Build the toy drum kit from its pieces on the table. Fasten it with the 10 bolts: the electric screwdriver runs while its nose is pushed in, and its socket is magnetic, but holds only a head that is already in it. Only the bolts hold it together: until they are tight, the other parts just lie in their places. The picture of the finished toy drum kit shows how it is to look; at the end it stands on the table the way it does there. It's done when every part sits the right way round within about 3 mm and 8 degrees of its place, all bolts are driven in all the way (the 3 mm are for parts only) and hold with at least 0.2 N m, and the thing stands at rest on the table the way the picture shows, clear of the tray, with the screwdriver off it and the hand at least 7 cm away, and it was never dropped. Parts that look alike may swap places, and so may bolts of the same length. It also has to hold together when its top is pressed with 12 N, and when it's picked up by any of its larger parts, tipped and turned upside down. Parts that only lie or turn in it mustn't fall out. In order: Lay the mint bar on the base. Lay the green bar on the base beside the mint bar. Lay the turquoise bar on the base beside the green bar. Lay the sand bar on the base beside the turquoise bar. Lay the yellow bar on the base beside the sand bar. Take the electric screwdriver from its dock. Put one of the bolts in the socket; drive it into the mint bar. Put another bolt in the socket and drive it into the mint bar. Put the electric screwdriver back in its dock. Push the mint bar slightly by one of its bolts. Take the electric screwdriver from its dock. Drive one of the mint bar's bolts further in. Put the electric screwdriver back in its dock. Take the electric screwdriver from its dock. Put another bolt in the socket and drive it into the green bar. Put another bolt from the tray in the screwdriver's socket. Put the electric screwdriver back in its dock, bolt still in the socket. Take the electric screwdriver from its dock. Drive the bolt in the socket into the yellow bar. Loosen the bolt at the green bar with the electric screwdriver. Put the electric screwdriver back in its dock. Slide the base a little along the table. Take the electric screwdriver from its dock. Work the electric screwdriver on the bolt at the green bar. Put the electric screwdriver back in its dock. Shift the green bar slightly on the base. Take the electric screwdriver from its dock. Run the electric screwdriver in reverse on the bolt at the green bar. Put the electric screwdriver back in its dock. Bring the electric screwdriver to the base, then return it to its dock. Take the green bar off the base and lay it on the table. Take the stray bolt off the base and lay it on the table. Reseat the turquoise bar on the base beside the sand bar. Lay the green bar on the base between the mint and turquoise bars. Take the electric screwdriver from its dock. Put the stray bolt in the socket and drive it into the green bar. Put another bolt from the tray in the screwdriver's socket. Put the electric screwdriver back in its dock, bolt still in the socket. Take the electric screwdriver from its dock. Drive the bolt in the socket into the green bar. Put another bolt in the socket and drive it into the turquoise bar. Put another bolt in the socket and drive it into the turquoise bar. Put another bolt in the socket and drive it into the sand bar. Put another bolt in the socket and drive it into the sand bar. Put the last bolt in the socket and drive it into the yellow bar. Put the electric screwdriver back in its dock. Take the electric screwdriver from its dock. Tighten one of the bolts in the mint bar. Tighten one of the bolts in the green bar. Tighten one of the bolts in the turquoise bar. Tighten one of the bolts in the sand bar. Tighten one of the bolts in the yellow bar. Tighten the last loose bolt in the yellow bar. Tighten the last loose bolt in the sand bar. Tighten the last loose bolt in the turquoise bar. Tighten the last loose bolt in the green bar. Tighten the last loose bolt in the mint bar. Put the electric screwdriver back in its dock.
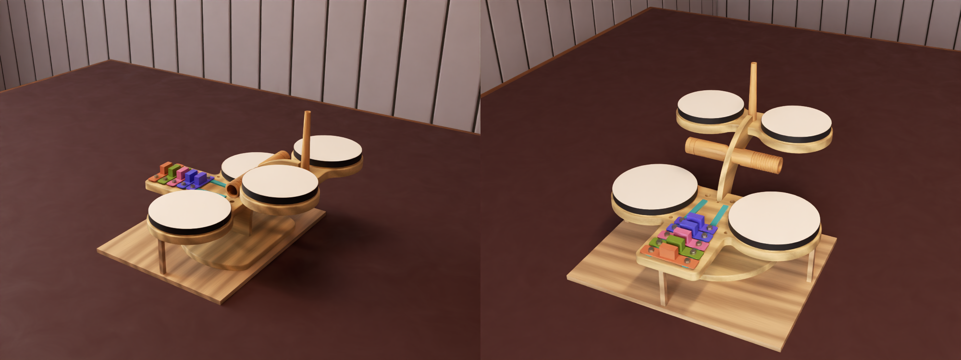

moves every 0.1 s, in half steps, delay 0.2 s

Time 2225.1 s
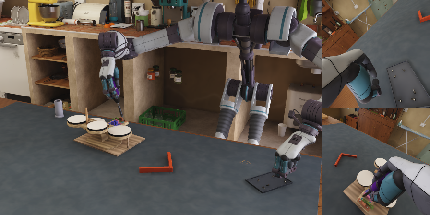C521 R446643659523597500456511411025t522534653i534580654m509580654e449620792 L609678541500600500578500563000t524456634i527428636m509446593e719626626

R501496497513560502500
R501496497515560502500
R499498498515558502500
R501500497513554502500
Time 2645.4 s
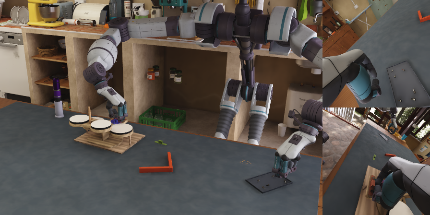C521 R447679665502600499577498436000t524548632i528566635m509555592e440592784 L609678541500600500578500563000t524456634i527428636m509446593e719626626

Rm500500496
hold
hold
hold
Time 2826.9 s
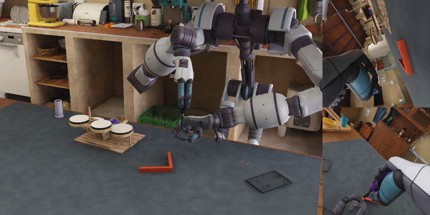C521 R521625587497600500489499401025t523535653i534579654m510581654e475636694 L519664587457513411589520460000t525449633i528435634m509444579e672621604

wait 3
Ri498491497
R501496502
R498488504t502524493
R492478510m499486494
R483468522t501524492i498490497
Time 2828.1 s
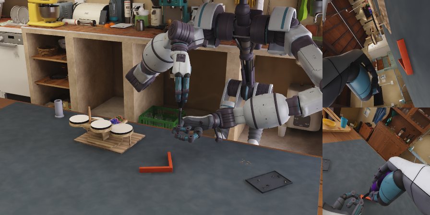C521 R516619593497600499489499401025t524535653i533580654m509581654e471633698 L519664586457513411589520460000t525449633i528435634m509444579e672621603

R427500580 L502498499502498499500t500502500i500497501m500500507
R426518581 L513498494508490497500t500505500i499494501m500503510
R426526581499500498500 L528494488514480496500t500506501i499494501m500501506
R422532584t500525492 L547496478524466492500m500500507e503480493
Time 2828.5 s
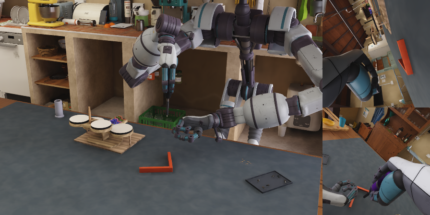C521 R502617609498600498489498401025t524535653i533580654m509581654e461635716 L519664586458515410590520461000t524450633i528434635m509445584e672620603

R422532586 L565496472536454489500t500502500i500498500m500498504
R427532583 L576498467541446491500m500500503e503476493
R433532577501500497500 L582500465543444494500m500500502
R435532578 L586500461546442498500e510486496
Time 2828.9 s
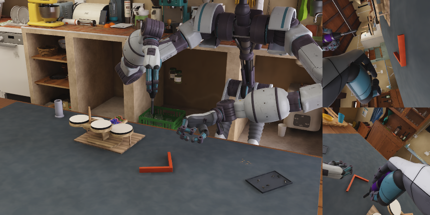C521 R484625628498600497489497401025t523535653i533580654m509581654e454637742 L533664580488538408598520495000t524455633i527428635m509445592e673616602

R435534585 L589502454549440503500
R435534585500500500500 L587502455546440506500e518494503
R433536582 L587506458542442511500
R436536575 L587510458538444516500e534502509
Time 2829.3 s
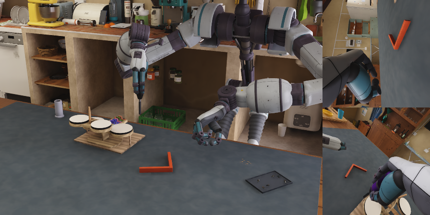C521 R471632645499600497489497401025t523535653i533580654m509581654e451635769 L553666572520566428590516540000t524455633i527428635m509446593e678614602

R439536569 L589518457537444522500
R447530559 L591524453535444526500
R455524549500500500500 L594532454534444528500e559510522
R467516534 L591536457528446530500
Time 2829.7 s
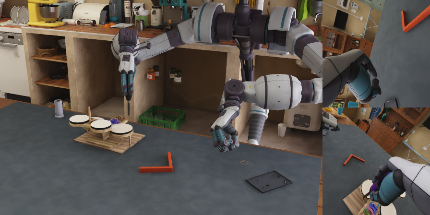C521 R459639658500600496489496401025t523535653i533580654m509581654e453630792 L569670566531584456569512571000t524455633i527428635m509446593e687616606

R480508522502500499500t500525492 L587538462522450531500
R492502510i499490497 L586546463518452533500e568514533
R497498502 L586548461515450535500
R500498500 L578544463511454533500
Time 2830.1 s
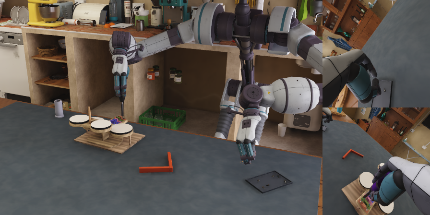C521 R453643665501600496490496401025t523535653i533580654m509581654e455629799 L587678559522596484535507593000t524455633i527428635m509446593e701618612

L566538471509462530500
L550528478505472523500e538502523
L535520485502480515500
L519508493501488509500
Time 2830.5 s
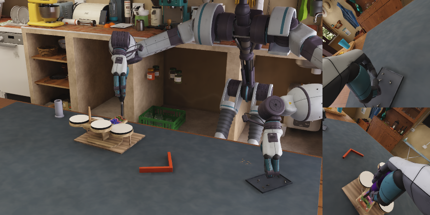C521 R453643665500600497490497401025t523535653i534579654m509581654e454629799 L602687552502600497503503600000t524455633i527428635m509446593e712620618

hold
hold
L500500500
hold
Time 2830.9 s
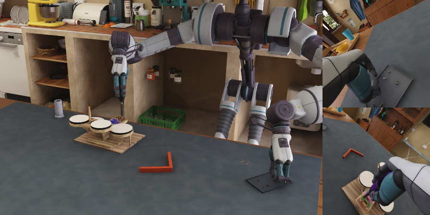C521 R453643665500600497489497401025t523535653i534579654m509581654e454629799 L605689551496600497496503600000t524455633i527428635m509446593e714620620

hold
hold
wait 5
Re492472514
Re486446523
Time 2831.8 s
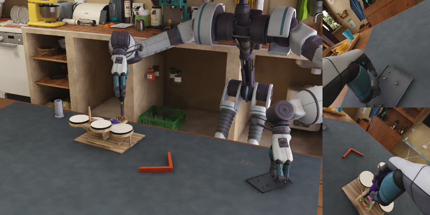C521 R453643665500600497489497401025t523535653i534579654m509581654e454629799 L605689551496600497496503600000t524455633i527428635m509446593e714620620

Re480426529
Re483426525
Rt500524492e485434521
hold
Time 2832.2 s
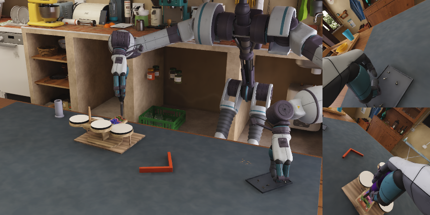C521 R453643665500600497490497401025t523535653i534579654m509581654e451618803 L605688551496600497496503600000t524455633i527428635m509446593e714620620

Re497488507
Rt500525492
hold
hold
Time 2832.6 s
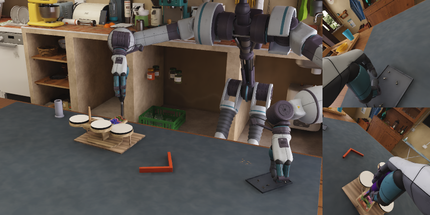C521 R453643665500600497489497401025t523535653i534579654m509581654e450612804 L605689551496600497496503600000t524455633i527428635m509446593e714620620

hold
hold
hold
hold
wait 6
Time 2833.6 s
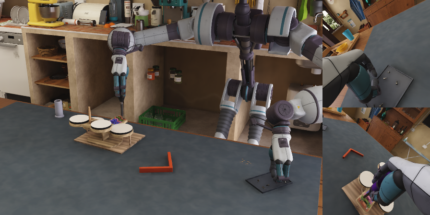C521 R453643665500600497489497401025t523535653i534579654m509581654e450612804 L605689551496600497496503600000t524455633i527428635m509446593e714620620

R500498500
R501500497
R500506496
R501512494
R502514496
R503510498
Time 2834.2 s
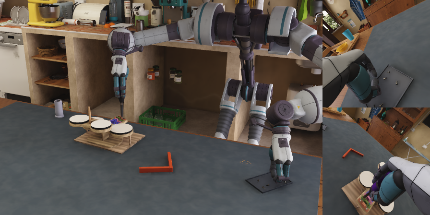C521 R453644664500600497489497401025t523535653i534579654m509581654e450613803 L605689551496600497496503600000t524455633i527428635m509446593e714620620

R502504499
hold
hold
R500498500
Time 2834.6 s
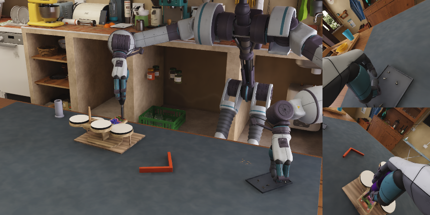C521 R453646664500600497489497401025t523535653i534579654m509581654e450614803 L605689551496600497496503600000t524455633i527428635m509446593e714620620

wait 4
R500498500
hold
hold
hold
R501500502
hold
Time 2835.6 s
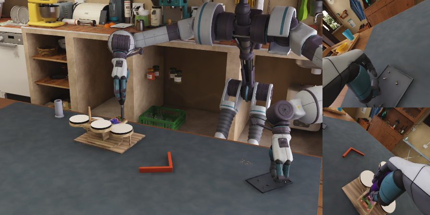C521 R453646664500600497489497401025t523535653i534579654m509581654e450614803 L605689551496600497496503600000t524455633i527428635m509446593e714620620

R500498500m499485494
hold
hold
hold
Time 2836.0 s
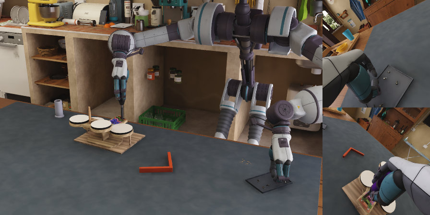C521 R453646664500600497489497401025t523535653i534579654m509581654e450614803 L605689551496600497496503600000t524455633i527428635m509446593e714620620

R501500502
hold
hold
hold
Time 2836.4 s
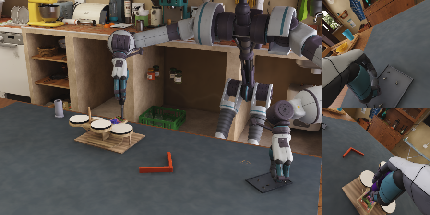C521 R453646664500600497489497401025t523535653i534579654m509581654e450614803 L605689551496600497496503600000t524455633i527428635m509446593e714620620

hold
Re494478506
hold
hold
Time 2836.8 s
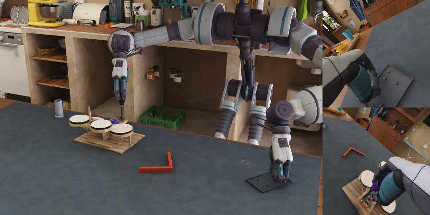C521 R453646664500600497489497401025t523535653i534579654m509581654e450613804 L605689551496600497496503600000t524455633i527428635m509446593e714620620

hold
hold
hold
R501498497
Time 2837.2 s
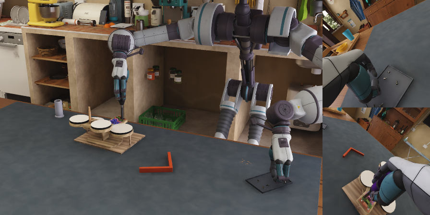C521 R453646664500600497489497401025t523535653i534579654m509581654e450611804 L605688551496600497496503600000t524455633i527428635m509446593e714620620

R501496497498500501500
R498496501
R496496505
R496496505
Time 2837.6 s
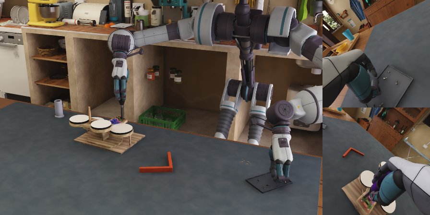C521 R453646663500600496489496401025t523535653i534579654m509581654e450611804 L605689551496600497496503600000t524455633i527428635m509446593e714620620

hold
hold
hold
hold
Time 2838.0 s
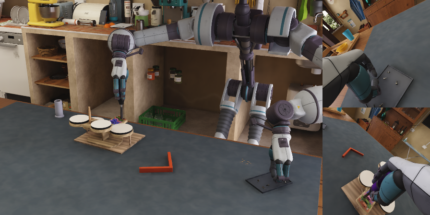C521 R453646664500600496489496401025t523535653i534579654m509581654e450611805 L605689551496600497496503600000t524455633i527428635m509446593e714620620

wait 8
R501498502
R500498504
R500500504
hold
R501496502
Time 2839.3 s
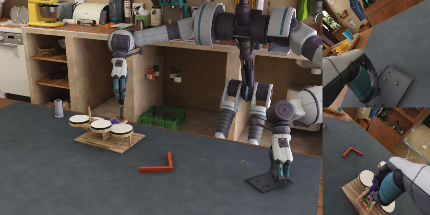C521 R453646665500600496489496401025t523535653i534579654m509581654e450611805 L605689551496600497496503600000t524455633i527428635m509446593e714620620

hold
R501498502
hold
R501500502
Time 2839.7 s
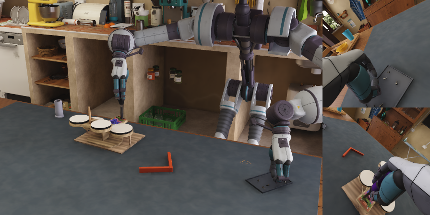C521 R453646665500600496489496401025t523535653i534579654m509581654e450611806 L605689551496600497496503600000t524455633i527428635m509446593e714620620

R501500502
R498500501
R497500499
hold
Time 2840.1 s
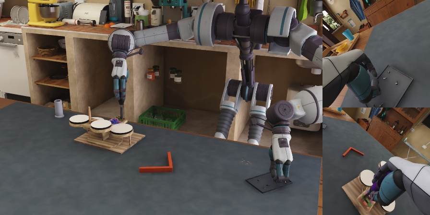C521 R453647665500600496490496401025t523535653i534579654m509581654e450611806 L605689551496600497496503600000t524455633i527428635m509446593e714620620

R501500497
hold
R502498496
R503498498
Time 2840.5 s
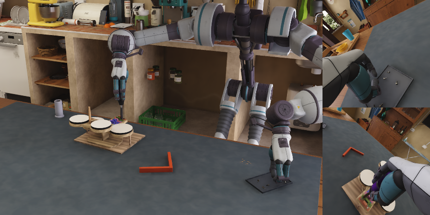C521 R453647665500600496490496401025t523535653i534579654m509581654e450611805 L605689551496600497496503600000t524455633i527428635m509446593e714620620

hold
R504500502
R502500503
hold
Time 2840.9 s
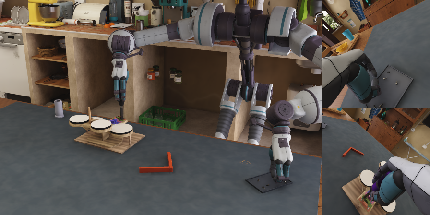C521 R453647664500600496489496401025t523535653i534579654m509581654e450611805 L605689551496600497496503600000t524455633i527428635m509446593e714620620

R499498503
R497500502
hold
R497498499
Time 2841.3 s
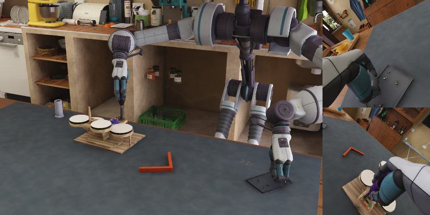C521 R453647665500600496490496401025t523535653i534579654m509581654e451612806 L605689551496600497496503600000t524455633i527428635m509446593e714620620

R499498498
R500498496
hold
R502500496
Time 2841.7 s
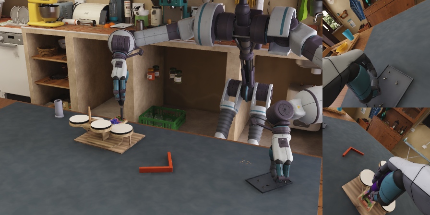C521 R453647665500600496490496401025t523535653i534579654m509581654e450611805 L605689551496600497496503600000t524455633i527428635m509446593e714620620

R503500498
R504498500
hold
R501498502t501525492
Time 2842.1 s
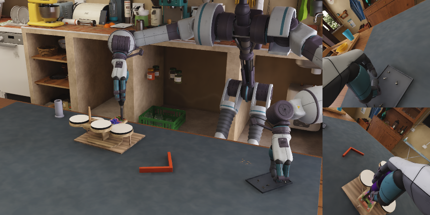C521 R453647664500600496489496401025t523535653i534579654m509581654e450611805 L605689551496600497496503600000t524455633i527428635m509446593e714620620

R500498504
R499500503
R498500501
R497498499
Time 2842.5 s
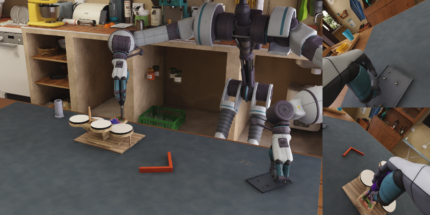C521 R453647665500600496489496401025t523535653i534579654m509581654e450611806 L605689551496600497496503600000t524455633i527428635m509446593e714620620

hold
hold
hold
hold
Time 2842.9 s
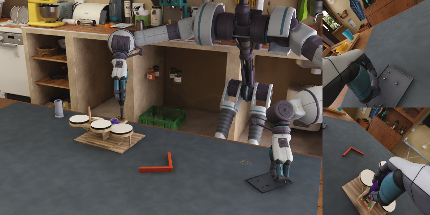C521 R453647665500600496489496401025t523535653i534579654m509581654e450611805 L605689551496600497496503600000t524455633i527428635m509446593e714620620

hold
Rm500485493
Re490452506
hold
R500500500502500499500i498490497
hold
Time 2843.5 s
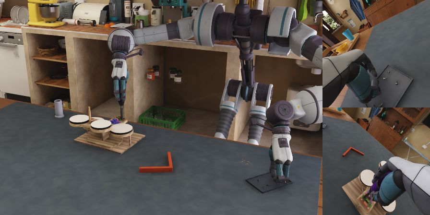C521 R453647665500600496489496401025t523535653i534579654m510581654e449605806 L605689551496600497496503600000t524455633i527428635m509446593e714620620

hold
hold
hold
hold
hold
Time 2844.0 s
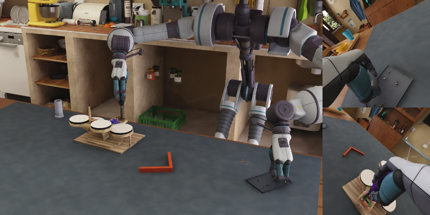C521 R453647665501600497489497401025t523535653i534579654m510581654e449605806 L605689551496600497496503600000t524455633i527428635m509446593e714620620

hold
R500498500
hold
hold
hold
hold
Rt502526491
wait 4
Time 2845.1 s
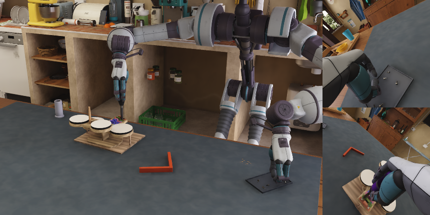C521 R453647665501600497489497401025t523535653i534579654m510581654e449605806 L605689551496600497496503600000t524455633i527428635m509446593e714620620

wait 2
R502500499
hold
R500498500
R498498501
R498500501
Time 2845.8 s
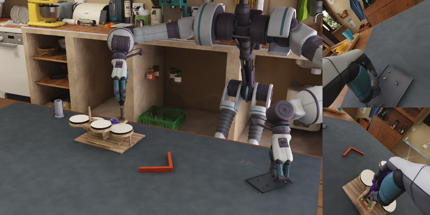C521 R453647664501600497489497401025t523535653i534579654m510581653e449605806 L605689551496600497496503600000t524455633i527428635m509446593e714620620

R497500499
hold
R501498497
hold
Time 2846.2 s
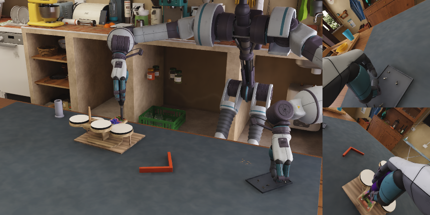C521 R452647664501600497489497401025t523535653i534579654m510581653e449605806 L605689551496600497496503600000t524455633i527428635m509446593e714620620

R503500498
R504500500
R503498501
R501498502t501527491
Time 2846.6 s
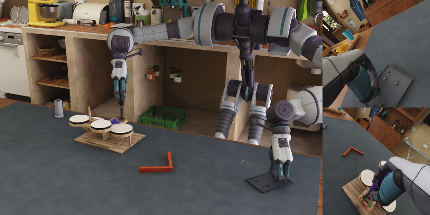C521 R453647664501600497489497401025t523535653i534579654m510581653e449606805 L605689551496600497496503600000t524455633i527428635m509446593e714620620

R499498503
R500498504
R499500503
R498498501t501526491
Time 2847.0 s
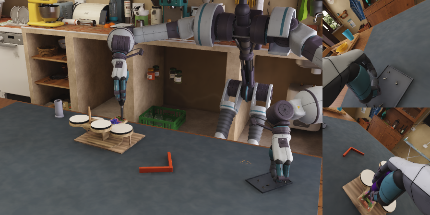C521 R453647665501600497489497401025t523535653i534579654m510581653e449605806 L605689551496600497496503600000t524455633i527428635m509446593e714620620

R497498499
R499500498
hold
hold
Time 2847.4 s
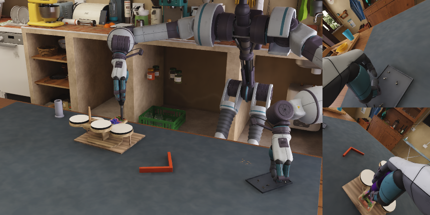C521 R453647665501600497489497401025t523535653i534579654m510581653e449605806 L605689551496600497496503600000t524455633i527428635m509446593e714620620

hold
hold
Re497478502
hold
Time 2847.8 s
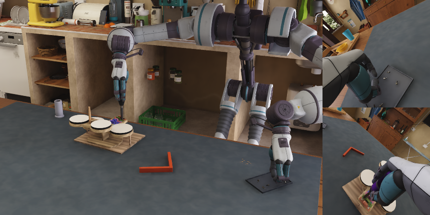C521 R453647665501600497489497401025t523535653i534579654m510581653e449605806 L605689551496600497496503600000t524455633i527428635m509446593e714620620

hold
hold
hold
hold
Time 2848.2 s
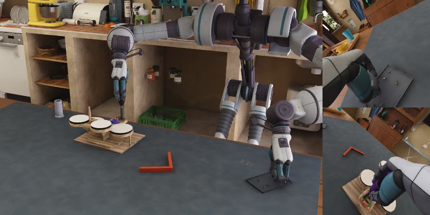C521 R453647665500600497489497401025t523535653i534579654m510581653e448602806 L605689551496600497496503600000t524455633i527428635m509446593e714620620

hold
hold
hold
hold
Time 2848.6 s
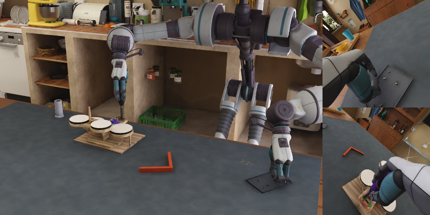C521 R453647665501600497489497401025t523535653i534579654m510581653e448602806 L605689551496600497496503600000t524455633i527428635m509446593e714620620

hold
hold
hold
hold
hold
